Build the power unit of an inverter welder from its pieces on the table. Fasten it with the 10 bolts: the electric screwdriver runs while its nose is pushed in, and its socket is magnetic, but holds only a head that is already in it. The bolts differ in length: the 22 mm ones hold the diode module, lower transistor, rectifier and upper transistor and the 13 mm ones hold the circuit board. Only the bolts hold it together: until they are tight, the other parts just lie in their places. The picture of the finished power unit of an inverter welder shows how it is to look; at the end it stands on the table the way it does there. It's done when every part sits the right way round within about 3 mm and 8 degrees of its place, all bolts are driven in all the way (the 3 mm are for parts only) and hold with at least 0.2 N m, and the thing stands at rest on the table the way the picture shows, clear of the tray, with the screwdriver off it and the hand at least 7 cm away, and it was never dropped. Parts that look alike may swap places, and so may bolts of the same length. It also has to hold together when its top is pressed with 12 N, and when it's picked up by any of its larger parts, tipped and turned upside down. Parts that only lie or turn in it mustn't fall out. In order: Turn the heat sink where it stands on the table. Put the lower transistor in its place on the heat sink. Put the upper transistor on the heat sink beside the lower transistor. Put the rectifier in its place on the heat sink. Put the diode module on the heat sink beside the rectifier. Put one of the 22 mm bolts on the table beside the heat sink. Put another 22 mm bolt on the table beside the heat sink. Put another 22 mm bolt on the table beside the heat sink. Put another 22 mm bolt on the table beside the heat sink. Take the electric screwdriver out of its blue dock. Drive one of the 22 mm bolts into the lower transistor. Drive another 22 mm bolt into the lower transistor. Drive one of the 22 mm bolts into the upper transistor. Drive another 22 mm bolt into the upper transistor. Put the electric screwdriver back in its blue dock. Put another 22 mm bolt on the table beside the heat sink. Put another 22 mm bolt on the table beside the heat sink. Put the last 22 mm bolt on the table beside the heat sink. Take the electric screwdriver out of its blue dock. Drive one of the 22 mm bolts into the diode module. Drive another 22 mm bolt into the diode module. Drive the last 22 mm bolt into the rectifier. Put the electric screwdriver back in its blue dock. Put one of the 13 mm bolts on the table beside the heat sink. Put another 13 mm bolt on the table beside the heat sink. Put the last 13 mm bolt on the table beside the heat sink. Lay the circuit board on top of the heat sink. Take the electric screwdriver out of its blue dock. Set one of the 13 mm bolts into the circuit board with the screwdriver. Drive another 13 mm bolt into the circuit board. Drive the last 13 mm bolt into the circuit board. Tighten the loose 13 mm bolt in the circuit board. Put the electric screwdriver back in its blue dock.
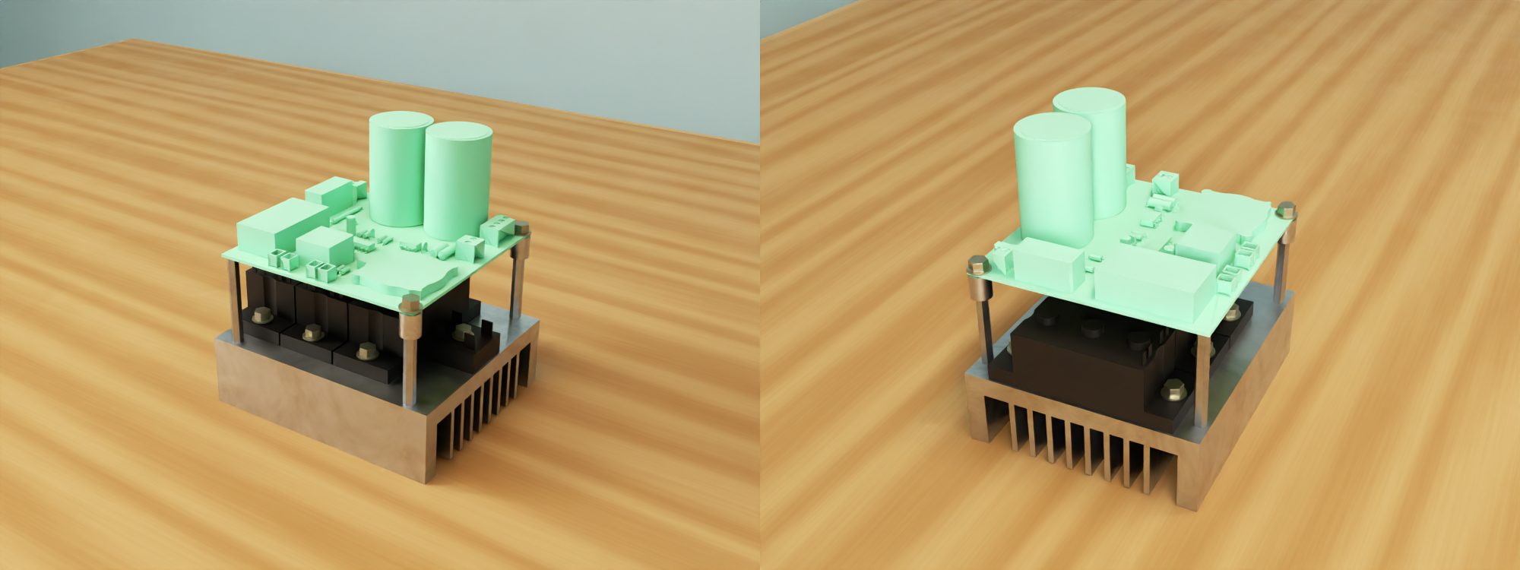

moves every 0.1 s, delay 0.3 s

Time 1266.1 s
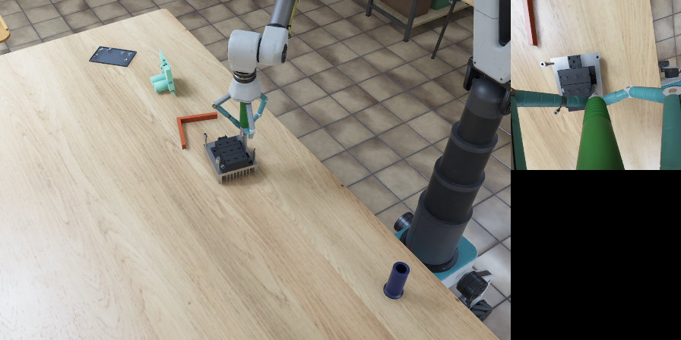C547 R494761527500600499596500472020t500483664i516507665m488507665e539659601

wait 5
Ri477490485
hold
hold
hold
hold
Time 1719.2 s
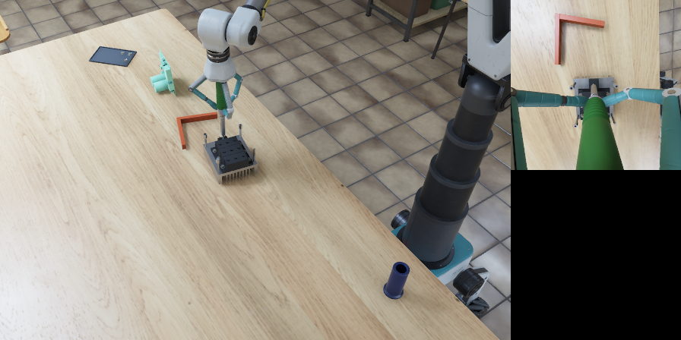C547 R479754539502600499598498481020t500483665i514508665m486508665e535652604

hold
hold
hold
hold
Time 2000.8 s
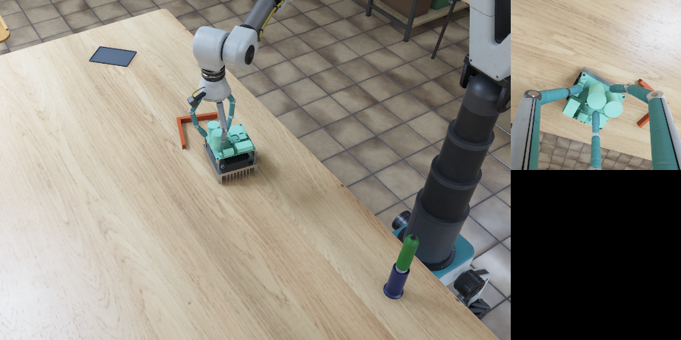C547 R477754519505600503465499594058t500465700i531518700m469517699e533664589

R535476468500488500500t500494500i506503500m494504500
R542482462500485500500t500496500i504502500m496503500
R547487458500483500500t500492500i507504500m493504500
R550489456500483500500t500497500i503502500m497502500
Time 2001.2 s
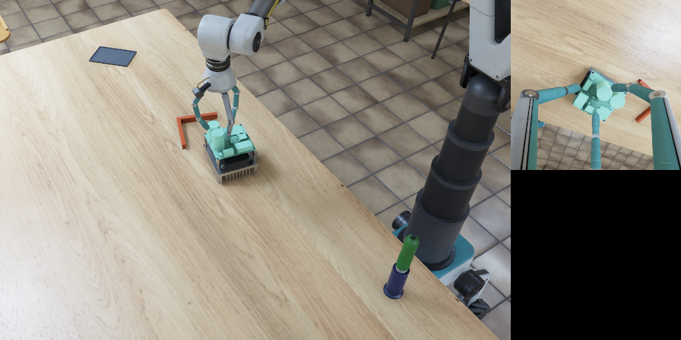C547 R481744515504600503460499592067t500460700i534520699m466519699e533661590

R552489455500482499500t500493500i506504500m493504500e494503478
R551488454500482499500t500497500i503502500m497502500
R551487454500482499500t500492500i507504500m493504500
R551488454500482500500t500497500i503502500m497502500
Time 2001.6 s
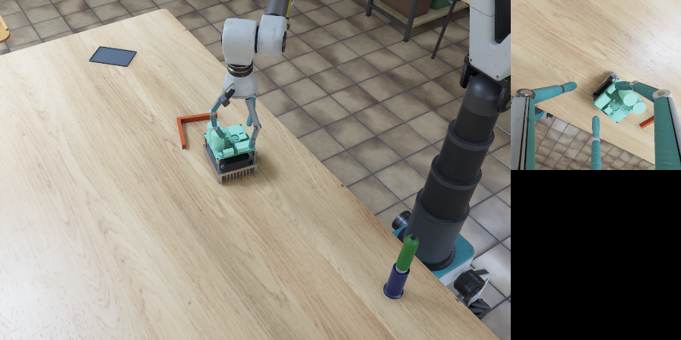C547 R496740502503600503444499583083t500452700i541524700m459524699e531662585

R552488455499482500500t500492500i507504500m493504500
R552489455499482500500t500496500i503502500m497502500e496503464
R551489455499483500500t500492500i507504500m493504500
R551489454500482500500t500497500i503502500m497502500
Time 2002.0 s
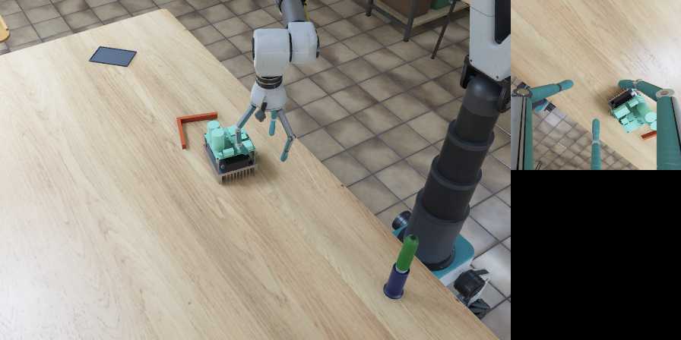C547 R512736486503600504428499569097t500445700i547527700m453528700e529663575

R551490453500482500500t500493500i507504500m493504500
R551489453500482500500t500496500i504502500m496502500
R551489454500482500500t500492500i507504500m493504500
R551489454499482500500t500496500i504502500m496502500e505498450
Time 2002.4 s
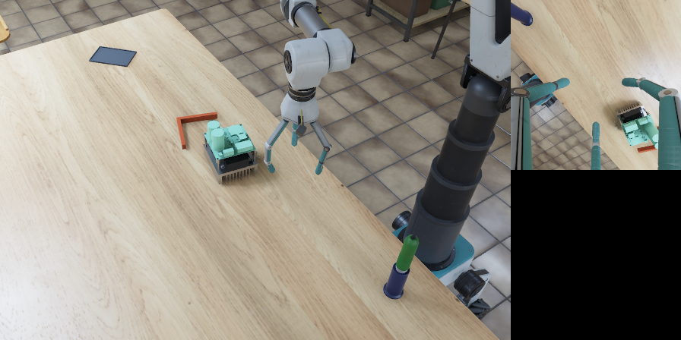C547 R529733471502600504415500553112t500437700i554531700m446531700e527664562

R551489454499482500500t500492500i507504500m493504500
R551490454499483499500t500489500i510506500m490505500
R551491454500483499500t500485500i513508500m487507500
R551492454500482500500t500486500i513507500m487507500
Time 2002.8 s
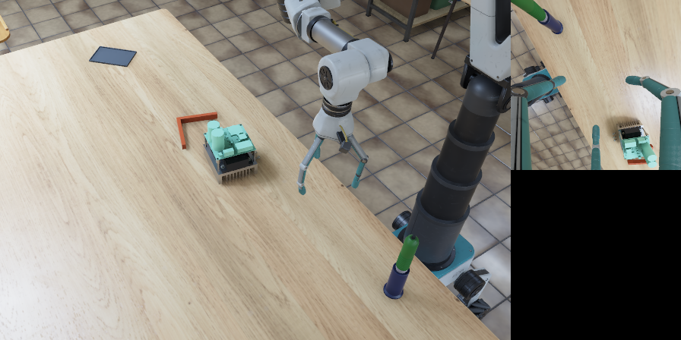C547 R545729455501600504406499534128t500430700i561535700m439535700e528665544

R551493454500482500500
R550493455499482500500e522493448
R549494457499483500500
R545495460499484500500
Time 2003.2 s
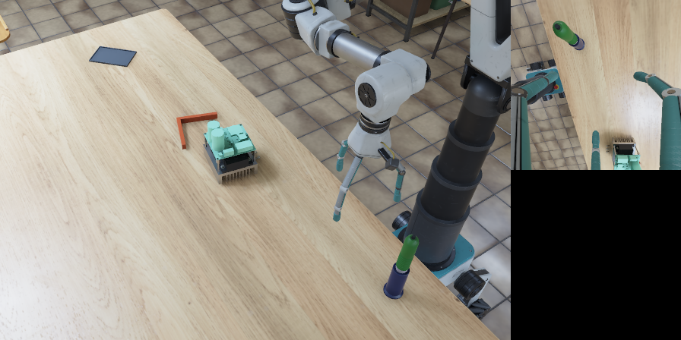C547 R562727440501600504401500514162t500413700i576544700m424543700e533664525

R539496466499486500500
R531497473499489500500
R522497481499493500500
R514498489499496500500
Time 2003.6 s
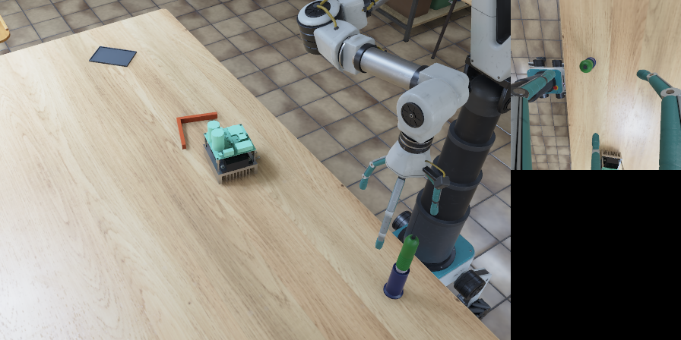C547 R577725425500600504400500494169t500409700i579545700m421545700e541662508

hold
R504499498
hold
hold
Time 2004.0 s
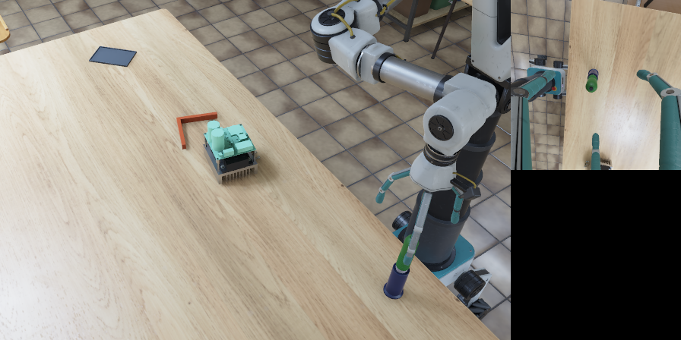C547 R586724418500600504401500484169t500409700i579545700m421545700e546661500

R501499500
hold
Rt500499500
Rt500498500i501501500m499501500
Rt500496500i503502500m497502500
Rt500496500i504502500m496503500
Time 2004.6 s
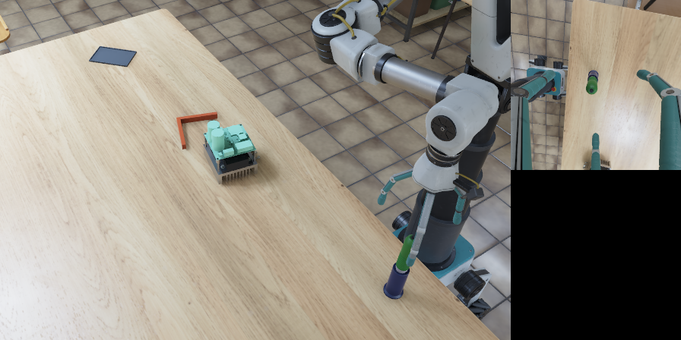C547 R586724417500600503401500483170t500409700i579545700m421545700e546661499

Ri503502500
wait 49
R502500500
R502501500
R503504501
R503507501i499500500m501499500
R503510502499500499500t500503501i495497502m504497502
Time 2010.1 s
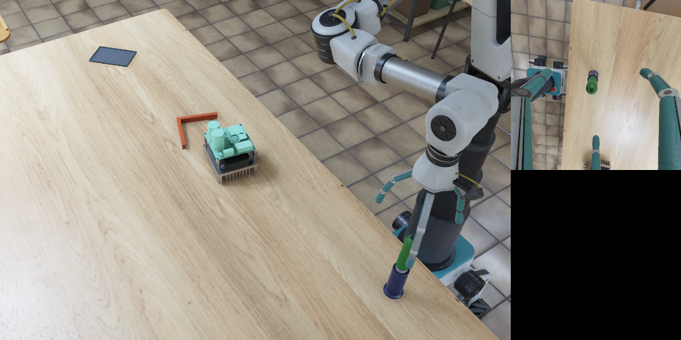C547 R586724417500600503401500483175t500404700i584548700m416548700e546661499

R503511503t500513503i483490505m516490505
R504512503499499499500t500523505i470483507m530483507
R504512503499499499500t500535505i455474504m546474504
R504513503499500499500t500526502i467481501m533481501
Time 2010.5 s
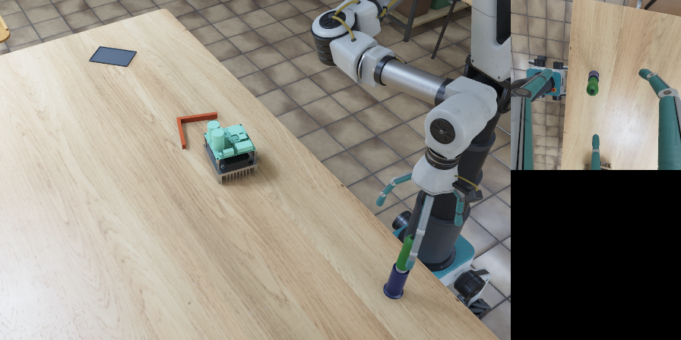C547 R587727417500600503401501483174t500406701i580546701m419546701e546663500

R503515503499500499500t500526498i469482495m531482495
R503520502499500499500t500522493i479488489m521488489
R502525501t500490494i522513494m478513494e501511505
R502530500t500480497i534519499m466520499
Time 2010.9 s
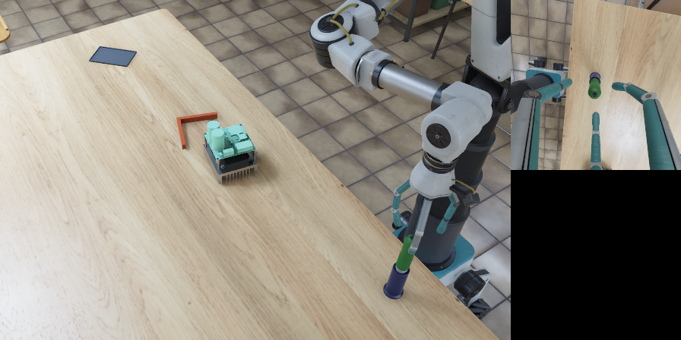C547 R588731419501600502402502483076t500444706i534520706m466519706e546666502

R502533500t500491500i521512501m479512501
R502535499t500509500i498499499m502499499
R502536499t500500499i500500499m499500500
R502536499t500500499i499499500m501499500
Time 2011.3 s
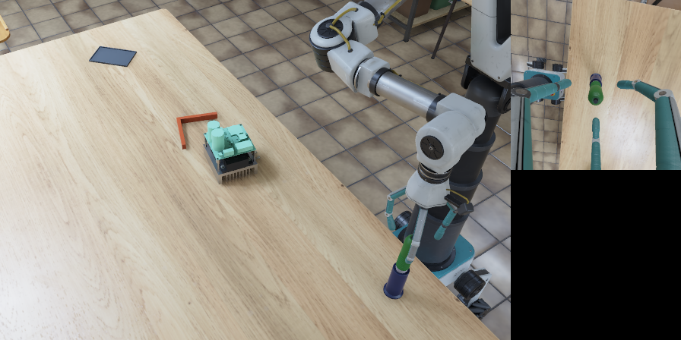C547 R588740419502600501402503483103t500440700i549528700m451528700e546669504

R502537500t500505500i495497500m505497500
R501537500t500513500i489494500m510494499e507515503
R501538500t500512495i490494493m510494494
R501535500t500512483i490494481m510494482
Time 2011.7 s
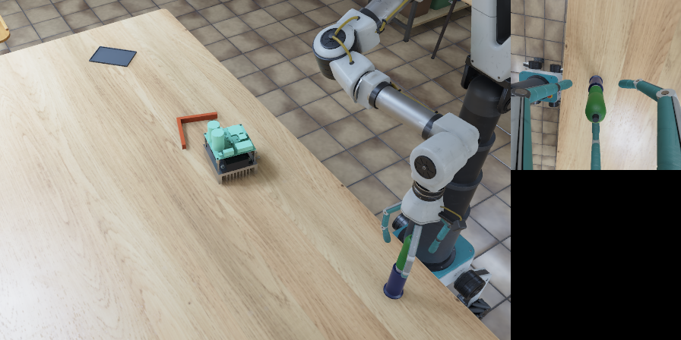C547 R588752419502600501402503483096t500445699i547527699m453527700e549675504

R501531500t500512471i490494471m511494471
R501523500t500509489i495497497m506497496
R502517500t500512496i487492495m514492495
R502511500t500520490i476486485m524486485
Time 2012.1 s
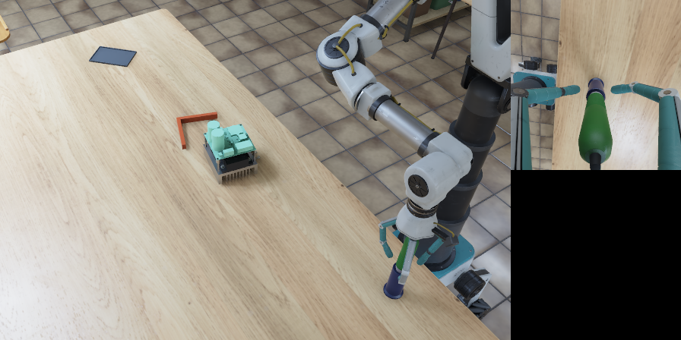C547 R588765419502600501402503483058t500464686i530517685m469517686e552681505

R502507499t500523483i471484474m529483475
Rt500516488i479488483m523487482
Rt500513493i482490489m520489488
Rt500507497i488494493m513492493
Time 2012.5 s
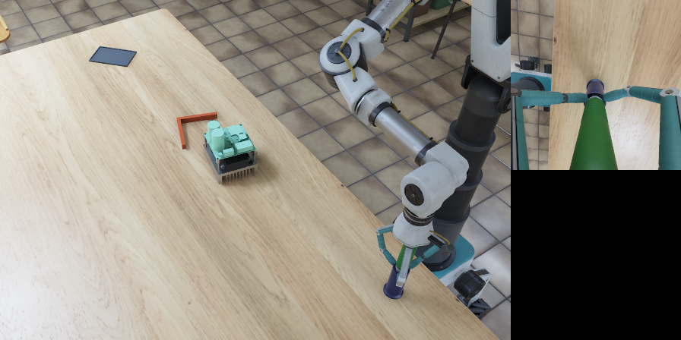C547 R588771419502600501402502483032t500478672i519510673m480512674e553684506

Rt500501500i495498497m506496497
Rt500498502i499500499m502498499
Rt500495502i502501500m499500500
Rt500494503i504502501m498501501
R503501500t500506494i495497494m507496493
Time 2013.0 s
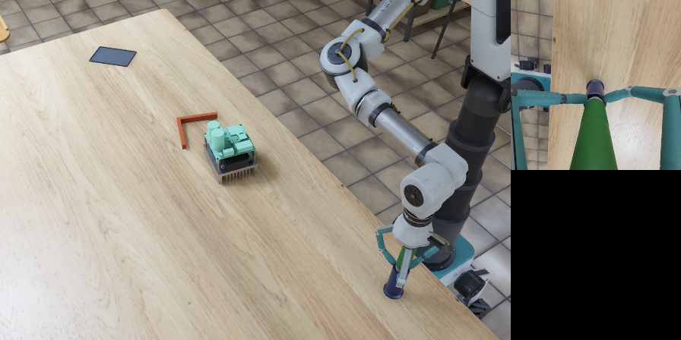C547 R588771419502600501402502483032t500478671i519510672m480512673e554684506

Rt500497495i505503496m496502494
Rm495503493
Rm494503496
Rm498501500
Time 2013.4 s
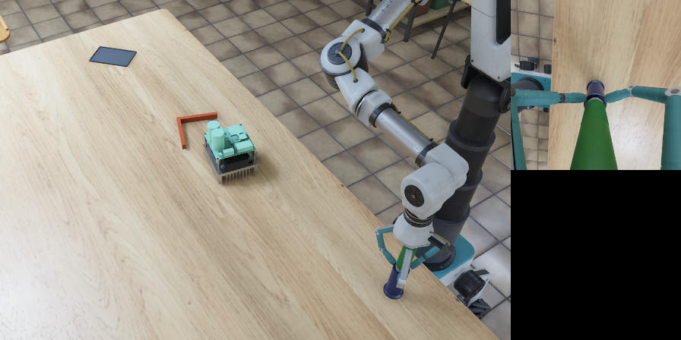C547 R588771419502600501402502483031t500478669i518510668m479512671e554684505

Rm500500502
hold
hold
hold
Rm501500500
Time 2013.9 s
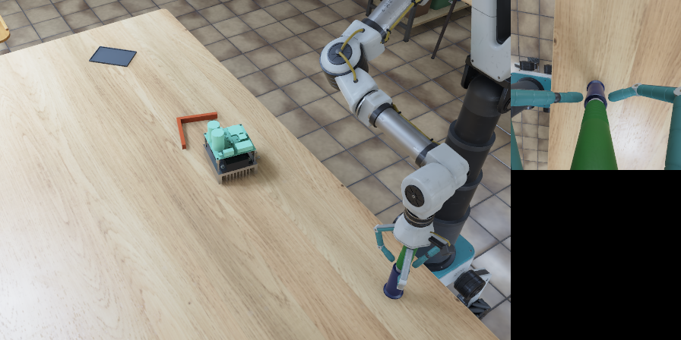C547 R588771419502600501402502482046t500471668i525514668m474515667e554684505

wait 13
Ri499500499
R501500500t500503498i496498498m503498499
Rt500506497i493496497m506496497
Rt500506497i493496497m507496497
Rt500505499i495497499m505497499
Rt500497503i504502503m497502503
Rt500497503i502501503m498501503
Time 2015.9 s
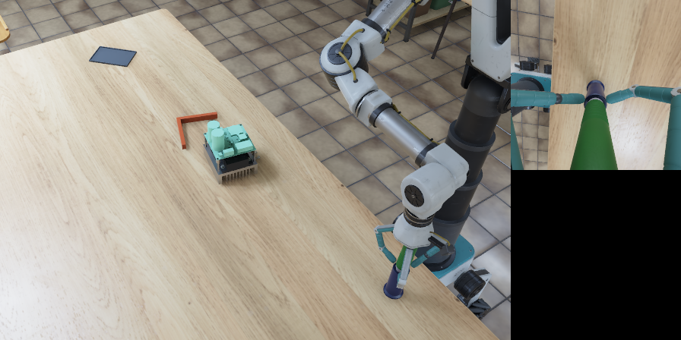C547 R588771419502600501402502483035t500475665i520511665m479512665e554684506

Rt500499502i502502502
Rt500504500i498499500m503498500
Rt500503499i497498499m503498499
Rt500505497i493496497m506496497
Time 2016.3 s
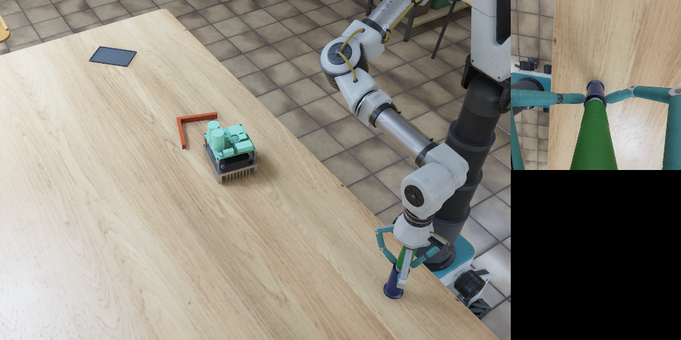C547 R588771419502600501402502483036t500475667i520512667m479512667e554684506

Rt500505497i493496497m507496497
Rt500503499i496498499m505497498
Rt500503499i496498498m505497497
Rm505497498
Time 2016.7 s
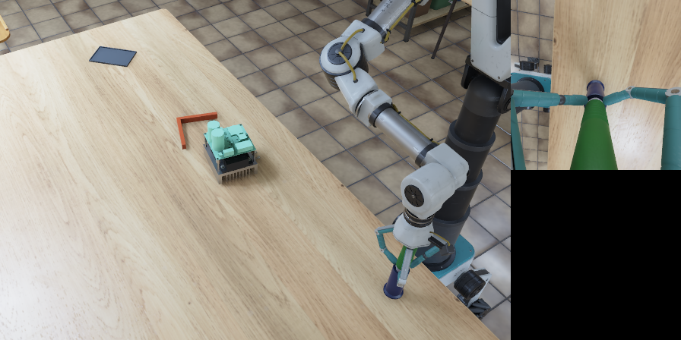C547 R588771419502600501402502483027t500480666i516509666m482510666e554684506

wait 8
Rt500508496i489494494m512493494
Rt500515491i481490489m520489488
Rt500517489i479488486m522488485
Rm522488486
Rt500516490
hold
hold
hold
hold
hold
Ri479489486
hold
hold
hold
hold
Ri479490486
hold
R502497500
R502494500
R502488499e496493499
R502480499
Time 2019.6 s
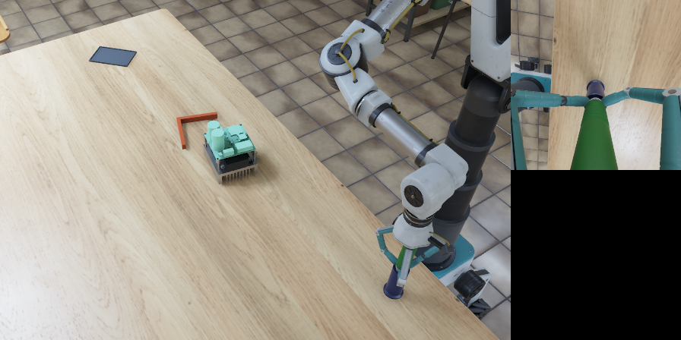C547 R588771419503600501402503482023t500482665i515508665m484509666e554684506

R502470499
R501463499
R501456500
R500451500e488478497
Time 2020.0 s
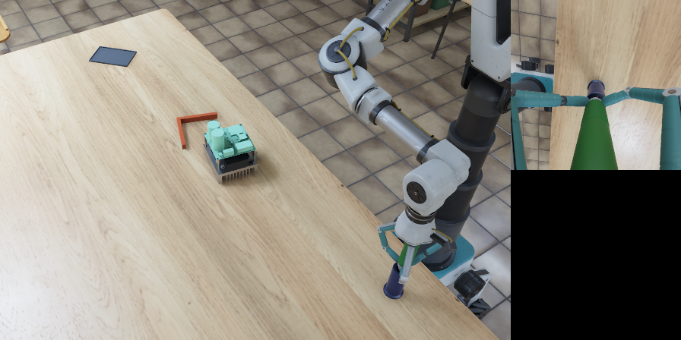C547 R589768419502600501402503482023t500482665i515508665m484509666e553683505

R498451503501497501500
R496454509501493501500
R491461517502487503500m522489486
R484468524503481504500i478490486
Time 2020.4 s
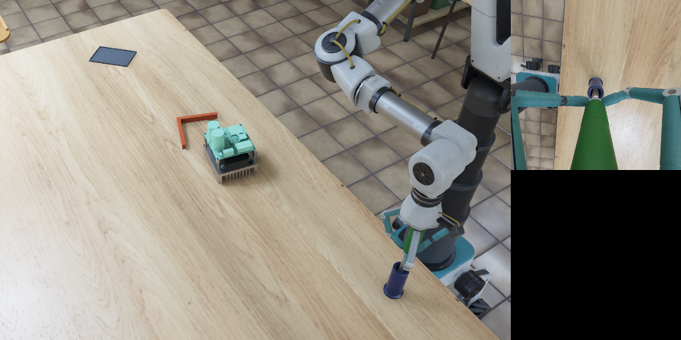C547 R588753418502600500402502482023t500482665i515508665m484509666e550678505

R478477534504475506500
R474484541506470506500e476477524
R471489546507466507500
R470492548508464507500
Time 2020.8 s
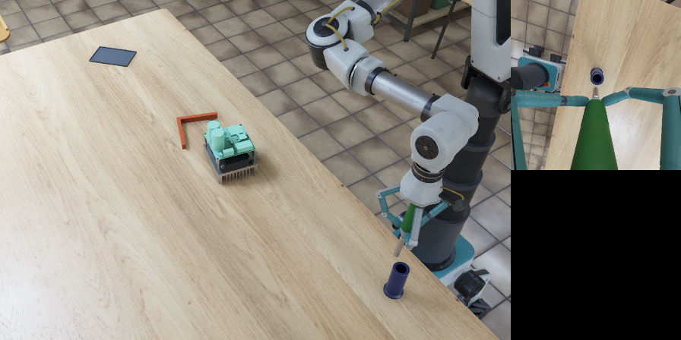C547 R584741425498600502406499467023t500482665i515508665m484509666e544670507

R469493549509463506500t500516491
R469494549510463505500
R468494547511463505500e480477533
R467493546511463505500
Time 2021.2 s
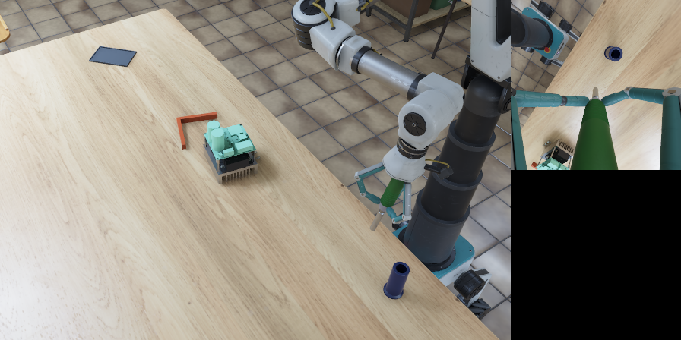C547 R573738441489599507426496433023t500482665i515508666m484509666e536663516

R466493544512463504500
R464492543513464504500
R463493541514464503500
R461493540515465502500e489476533
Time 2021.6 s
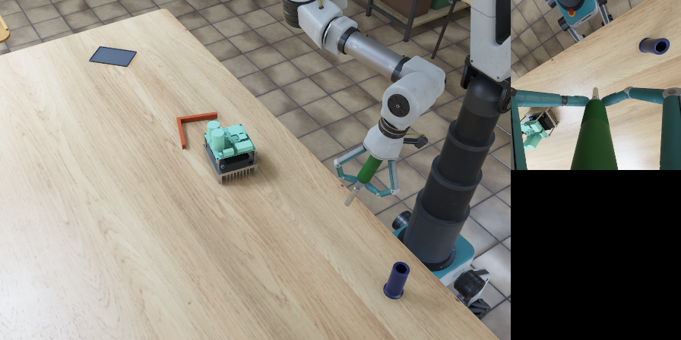C547 R561736458479597511461502408023t500482665i515508666m484509666e530656527

R460493540515465502500
R459493540516465502500
R460493542517465501500m523489486
R460492544518465500500
